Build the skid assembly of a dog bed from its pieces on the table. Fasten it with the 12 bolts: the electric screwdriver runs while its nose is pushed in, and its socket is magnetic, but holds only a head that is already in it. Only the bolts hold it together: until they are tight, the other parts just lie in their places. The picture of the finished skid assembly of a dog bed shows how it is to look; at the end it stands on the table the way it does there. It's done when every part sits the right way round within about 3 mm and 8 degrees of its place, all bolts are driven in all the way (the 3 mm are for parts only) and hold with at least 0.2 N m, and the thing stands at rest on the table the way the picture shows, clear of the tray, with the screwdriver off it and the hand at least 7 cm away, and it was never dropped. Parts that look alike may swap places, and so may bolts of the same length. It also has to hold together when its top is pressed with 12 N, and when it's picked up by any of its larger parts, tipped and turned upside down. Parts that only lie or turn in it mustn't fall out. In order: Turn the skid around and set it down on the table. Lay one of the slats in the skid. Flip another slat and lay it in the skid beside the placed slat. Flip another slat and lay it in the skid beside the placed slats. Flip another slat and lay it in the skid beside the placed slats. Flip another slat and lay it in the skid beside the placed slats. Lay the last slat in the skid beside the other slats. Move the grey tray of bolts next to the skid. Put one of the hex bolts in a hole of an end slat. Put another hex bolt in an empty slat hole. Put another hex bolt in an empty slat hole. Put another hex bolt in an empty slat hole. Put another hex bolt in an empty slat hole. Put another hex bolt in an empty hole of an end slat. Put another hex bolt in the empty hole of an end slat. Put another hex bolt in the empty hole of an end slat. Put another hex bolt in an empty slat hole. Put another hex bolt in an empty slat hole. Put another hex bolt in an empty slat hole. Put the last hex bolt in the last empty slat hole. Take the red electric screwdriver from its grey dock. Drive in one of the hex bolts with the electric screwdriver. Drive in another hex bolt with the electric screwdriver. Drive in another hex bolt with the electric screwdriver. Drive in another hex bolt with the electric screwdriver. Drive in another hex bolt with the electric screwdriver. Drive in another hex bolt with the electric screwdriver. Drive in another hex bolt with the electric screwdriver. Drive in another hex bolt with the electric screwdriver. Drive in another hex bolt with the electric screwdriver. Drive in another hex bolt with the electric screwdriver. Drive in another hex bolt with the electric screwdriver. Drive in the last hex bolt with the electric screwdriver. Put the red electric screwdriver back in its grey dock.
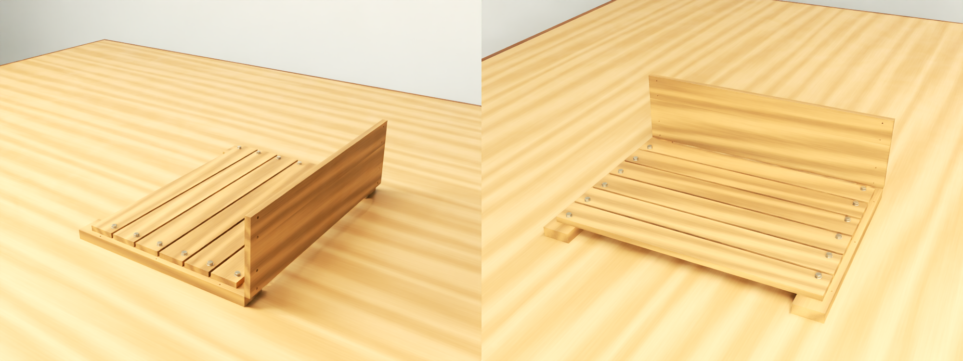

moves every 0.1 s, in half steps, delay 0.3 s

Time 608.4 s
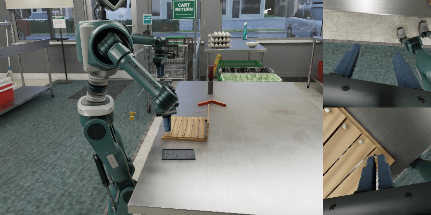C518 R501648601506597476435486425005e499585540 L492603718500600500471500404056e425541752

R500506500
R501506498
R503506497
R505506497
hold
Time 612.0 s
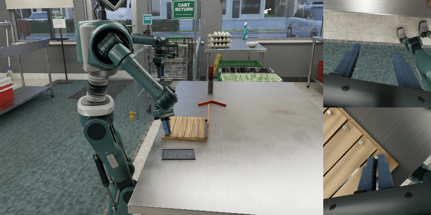C518 R502651601520591465433486427005e499588547 L492603718500600500471500404056e425541752

hold
hold
hold
hold
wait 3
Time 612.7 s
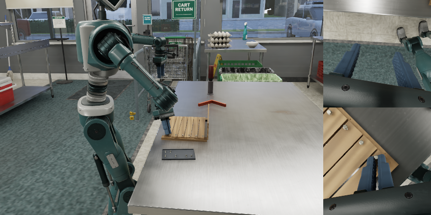C518 R502651601520591465433486427005e499588547 L492603718500600500471500404056e425541752

hold
hold
hold
hold
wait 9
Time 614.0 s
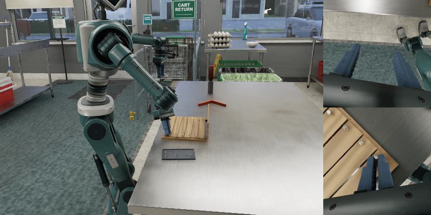C518 R502651601520591465433486427005e499588547 L492603718500600500471500404056e425541752

hold
hold
hold
hold
hold
